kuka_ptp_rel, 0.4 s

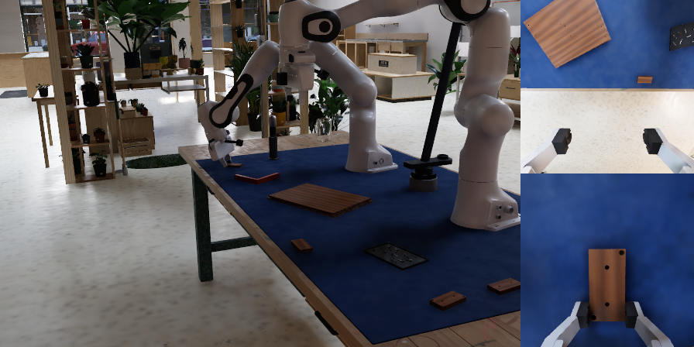R joints -27 46 -2 97 5 58 -176, 584 -647 19, -28 20 -94, 59 81 0, 36. L joints 18 -2 5 112 0 70 23, 565 142 393, -1 0 -100, 0 100 0, 80. Camera 1180 1678 610, -30 -92 -26, -95 32 -3

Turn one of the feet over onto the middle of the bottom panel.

R: PTP_REL {A1 4.60, A2 -4.26, A3 -1.80, A4 2.23, A5 -2.88, A6 3.28, A7 7.80}
R: GRIP(30.4)
